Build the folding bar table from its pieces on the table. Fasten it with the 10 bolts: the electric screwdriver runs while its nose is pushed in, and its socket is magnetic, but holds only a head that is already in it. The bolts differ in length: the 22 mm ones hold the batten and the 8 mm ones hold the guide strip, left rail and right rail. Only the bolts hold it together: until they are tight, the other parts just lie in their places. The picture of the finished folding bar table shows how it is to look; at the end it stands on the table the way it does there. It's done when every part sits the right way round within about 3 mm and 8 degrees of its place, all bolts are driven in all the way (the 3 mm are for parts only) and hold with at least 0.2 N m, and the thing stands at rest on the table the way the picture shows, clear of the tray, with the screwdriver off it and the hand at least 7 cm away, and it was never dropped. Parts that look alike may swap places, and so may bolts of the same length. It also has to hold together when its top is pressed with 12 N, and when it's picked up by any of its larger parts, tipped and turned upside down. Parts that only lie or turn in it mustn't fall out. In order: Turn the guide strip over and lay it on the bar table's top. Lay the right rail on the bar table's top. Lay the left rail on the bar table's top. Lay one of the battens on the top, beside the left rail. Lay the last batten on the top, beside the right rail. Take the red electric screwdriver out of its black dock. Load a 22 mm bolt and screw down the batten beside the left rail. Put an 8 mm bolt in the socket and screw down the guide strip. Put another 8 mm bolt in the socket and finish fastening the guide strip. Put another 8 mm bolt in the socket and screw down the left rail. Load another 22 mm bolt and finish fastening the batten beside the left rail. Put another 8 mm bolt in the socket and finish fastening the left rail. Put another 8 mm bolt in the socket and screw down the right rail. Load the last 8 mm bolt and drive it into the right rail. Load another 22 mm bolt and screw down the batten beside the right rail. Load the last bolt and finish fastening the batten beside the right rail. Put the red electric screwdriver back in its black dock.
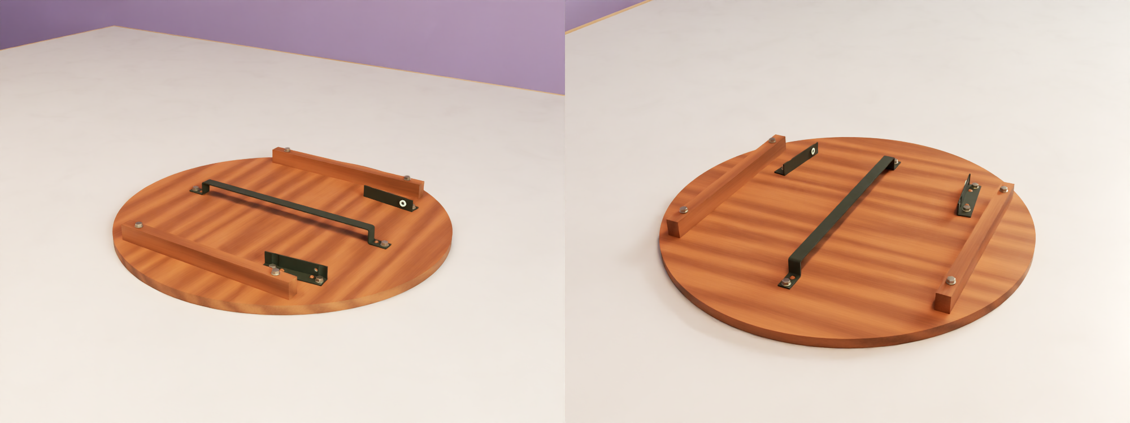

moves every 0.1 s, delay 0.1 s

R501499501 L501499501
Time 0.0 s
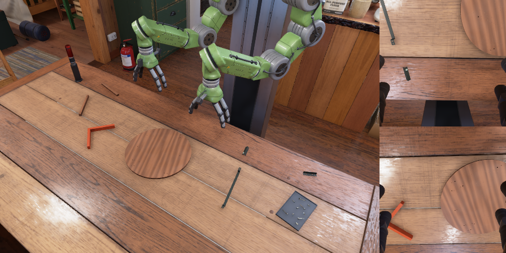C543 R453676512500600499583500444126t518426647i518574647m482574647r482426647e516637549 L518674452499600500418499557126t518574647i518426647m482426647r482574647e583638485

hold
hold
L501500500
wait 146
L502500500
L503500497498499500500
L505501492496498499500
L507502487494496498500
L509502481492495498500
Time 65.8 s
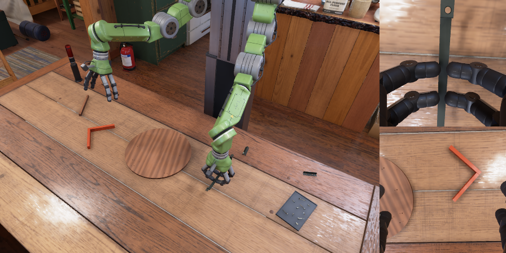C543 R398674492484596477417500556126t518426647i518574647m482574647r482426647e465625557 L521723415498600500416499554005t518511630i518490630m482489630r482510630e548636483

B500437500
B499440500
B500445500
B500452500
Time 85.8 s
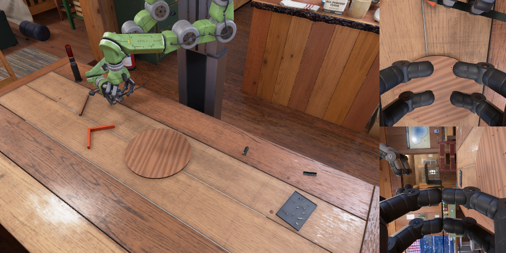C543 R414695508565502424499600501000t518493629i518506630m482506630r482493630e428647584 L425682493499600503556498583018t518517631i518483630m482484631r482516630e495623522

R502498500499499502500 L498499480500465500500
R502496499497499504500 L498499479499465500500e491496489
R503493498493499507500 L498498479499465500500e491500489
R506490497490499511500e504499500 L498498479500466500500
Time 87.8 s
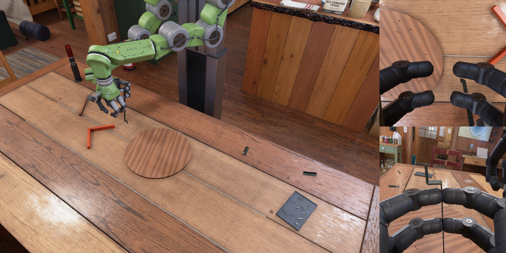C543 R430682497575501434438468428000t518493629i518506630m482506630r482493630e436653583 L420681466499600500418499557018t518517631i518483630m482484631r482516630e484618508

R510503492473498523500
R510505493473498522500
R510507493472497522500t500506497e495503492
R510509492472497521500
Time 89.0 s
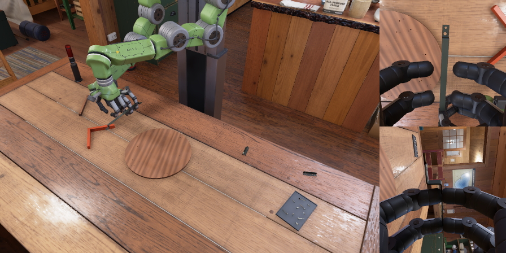C543 R439693488581498442498400500000t518493630i518506630m482506630r482493630e432658575 L420681466499600500418499557018t518517631i518483630m482484631r482516630e484618508

hold
Ri500488492
Rm500488492
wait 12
L501500500
L501502500
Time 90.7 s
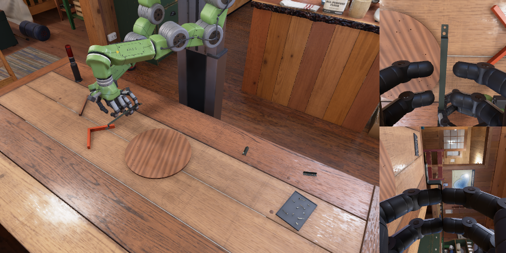C543 R439694487581498442499400502000t518493630i518506630m482506630r482493630e432658575 L420681466499600501418499557018t518517631i518483630m482484631r482516630e484618508

L501505500e499508500
Re499500498 L501510501
L501514501499501500500e499513500
Re498497497 L500515500
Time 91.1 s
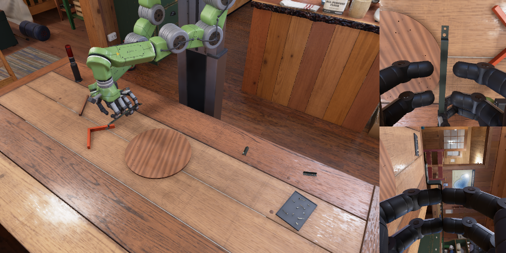C543 R439694487581498442499400502000t518493630i518506630m482506630r482493630e432658575 L419685466499600500418499557018t518517631i518483630m482484631r482516630e484622508

L501517501
L500512500
L502512501
L501508501
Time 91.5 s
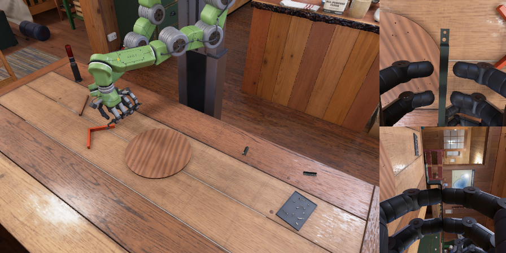C543 R439694487581498442499400502000t518493630i518506630m482506630r482493630e432658575 L419690466499600500418499558018t518517631i518483630m482484631r482516630e484624507

L501506501
L501503500
L502502501
hold
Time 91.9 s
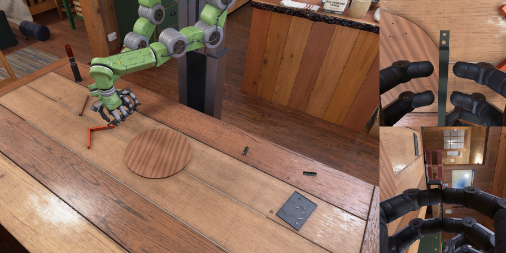C543 R439694487581498442499400502000t518493630i518506630m482506630r482493630e432658575 L419693465499600500418499558018t518517631i518483630m482484631r482516630e484626508

hold
L501499500
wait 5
Lt500493500i500505500m500505500r500495500
hold
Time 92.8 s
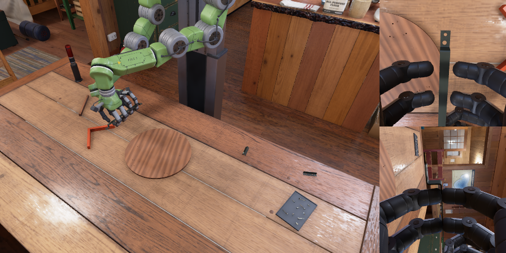C543 R439694487581498442499400502000t518493630i518506630m482506630r482493630e432658575 L419694466499600500418499558018t518517631i518483630m482484631r482516630e484626508

Li500505500m500505500r500495500
Lt500501500i500502500m500501500r500499500
Lt500500498i500502498m500502498r500498498
Lt500499498i500502498m500503498r500497498
Lt500497498i500503498m500504498r500496498
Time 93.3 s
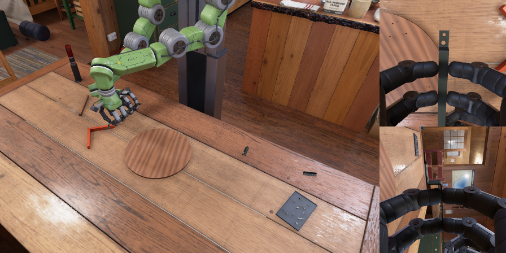C543 R439694487581498442499400502000t518493630i518506630m482506630r482493630e432658575 L419694466499600500418499558007t518512630i518489629m482489630r482511630e484626508

hold
Li500502500
Lt500499500
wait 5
Rt500503498i500494496m500494496r500507496
Rt500501500i500499500m500499500r500501500
Rt500499500i500501500m500501500r500499500
Rt500498500i500502500m500502500r500498500
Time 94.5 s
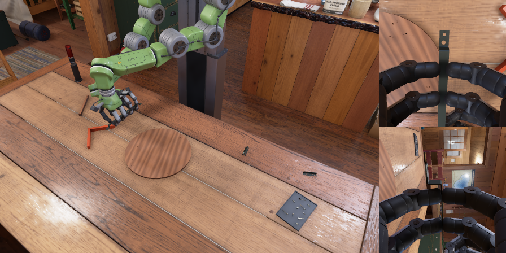C543 R439694487581498442499400502000t518493630i518506630m482506630r482493630e432658575 L419694466499600500418499558004t518510629i518490629m482490629r482510629e484626508

Rt500497499i500502499m500502499r500498499 Li500502499
Rt500497500i500502500m500503500r500497500
Rt500492500i500509500m500509500r500492500
Rt500489502i500512501m500512501r500489501
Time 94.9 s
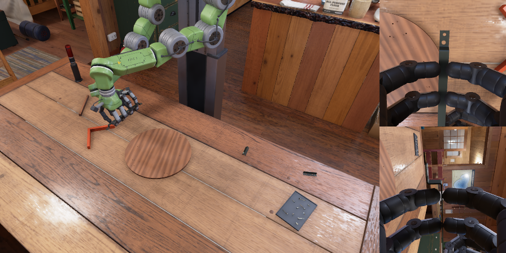C543 R439694487581498442499400502003t518490630i518508630m482508630r482490630e432658575 L419694466499600500418499558004t518510629i518490629m482490629r482510629e484626508

Rt500491501
hold
Ri500503500
Rm500501500
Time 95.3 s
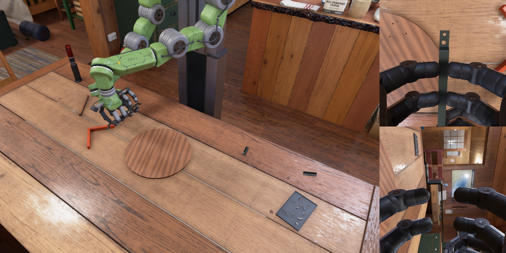C543 R439694487581498442499400502024t518479631i518520631m482520631r482480631e432658575 L419694466499600500418499558004t518510629i518490629m482490629r482510629e484626508

hold
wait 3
R500499502
R497500504
R491500507
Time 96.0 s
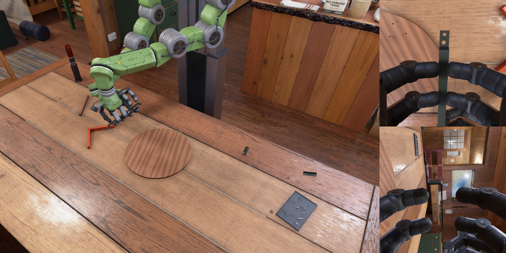C543 R438694488581498442499400502026t518479631i518521631m482521631r482480631e432658575 L419694466499600500418499558004t518510629i518490629m482490629r482510629e484626508

R486499511
R482499513
R481499514 Li500502498
R484499512
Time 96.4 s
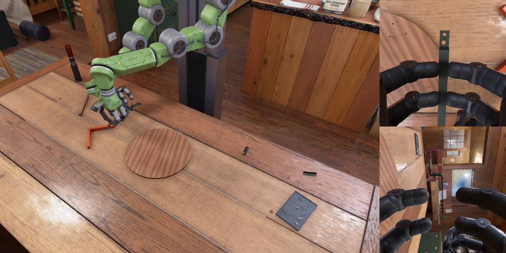C543 R432694492581498442499400502026t518479631i518521631m482521631r482480631e430657576 L419694466499600500418499558004t518510629i518490629m482490629r482510629e484626508

R490499509
R495499505
R498499502
hold
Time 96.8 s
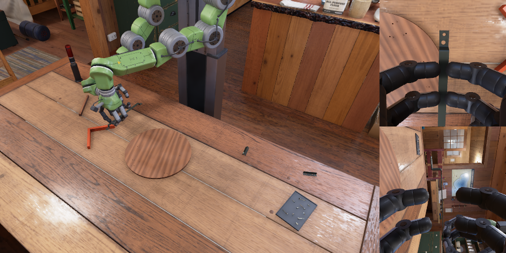C543 R428694495581498442499400502026t518479631i518521631m482521631r482480631e428657576 L419694466499600500418499558004t518510629i518490629m482490629r482510629e484626508

hold
hold
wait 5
L503501501500503500500
L505503501500506500500
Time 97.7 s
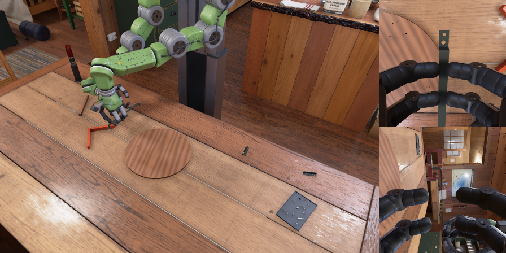C543 R427694495581498442499400502026t518479631i518521631m482521631r482480631e427657576 L419694466499600500418499558004t518510629i518490629m482490629r482510629e484626508

L510506501500512500500
L515509500500518501500i500502499
L520514501500526500500
L524518502500532500500e517521506
